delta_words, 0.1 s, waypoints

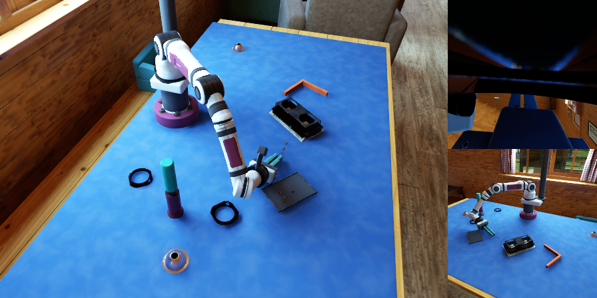R 182 796 758, 52 34 78, -83 -2 56, 6. Camera 814, 0 71 71, 100 0 0

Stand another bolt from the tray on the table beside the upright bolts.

R down 3 close 6
